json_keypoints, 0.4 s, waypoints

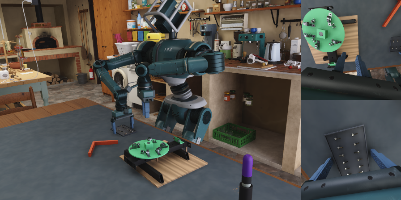R 359 -90 13, 0 0 -100, 100 -3 -1, 110. L 420 217 197, 1 0 -100, -38 -92 0, 29. Base. Camera 1097 1103 584, -60 -75 -28, -77 63 -5
{"right": {"points": [359.7, -90.3, 132.6, 294.3, -87.6, 13.0, 423.9, -92.0, 12.3]}, "left": {"points": [419.6, 217.4, 316.6, 410.9, 194.8, 196.5, 429.7, 240.0, 196.7]}, "base": [0.0, 0.0, 0.000]}

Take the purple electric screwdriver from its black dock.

{"right": {"points": [359.5, -90.7, 138.4, 294.1, -87.5, 18.7, 423.7, -92.2, 18.0]}, "base": [0.0, 0.2, 0.000]}
